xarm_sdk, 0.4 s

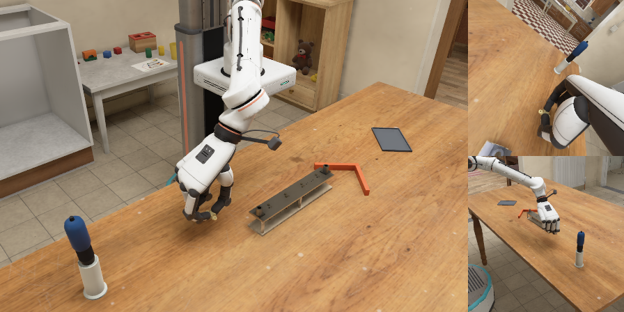R 561 -606 57, -1 8 -100, -11 -99 -8, 0, tips 24 51 154, 26 79 157, 9 64 89, -14 61 80, -31 60 72. Base. Camera 1133 -1091 717, -60 59 -55, 69 72 1
arm.set_servo_cartesian([560.6, -606.4, 57.4, -175.6, 0.8, -6.0])
arm.set_gripper_position(0)
arm.move_thumb(24.5, 51.0, 154.2)
arm.move_index(26.3, 78.5, 156.6)
arm.move_middle(9.3, 63.8, 89.0)
arm.move_ring(-14.2, 61.0, 79.5)
arm.move_little(-31.0, 59.7, 72.2)
base.move(0.0, 0.0, 0.0)

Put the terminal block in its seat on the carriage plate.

arm.set_servo_cartesian([570.2, -568.2, 84.7, -169.2, -0.3, 10.1])
arm.move_thumb(25.4, 56.8, 152.0)
arm.move_index(27.1, 73.5, 153.9)
arm.move_middle(9.3, 63.2, 89.6)
arm.move_ring(-14.4, 61.1, 79.4)
arm.move_little(-30.3, 59.5, 72.1)
base.move(0.0, 0.1, 0.0)
